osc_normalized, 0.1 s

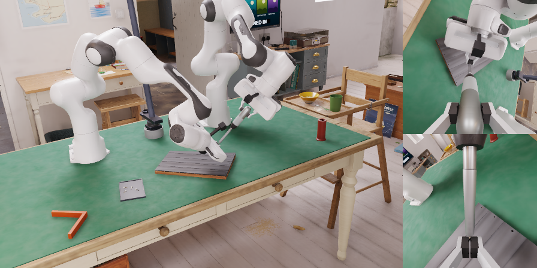R 485 81 96, -32 80 -50, 89 7 -45, 2. L 550 192 241, -35 -53 -77, -78 -29 55, 30. Camera 1823 -744 797, -81 45 -38, 51 86 -5

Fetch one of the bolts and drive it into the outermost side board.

[0.004, 0.009, 0.009, 0.000, 0.000, 0.000, 1.00, 0.000, 0.000, 0.000, 0.000, 0.000, 0.000, 1.00]
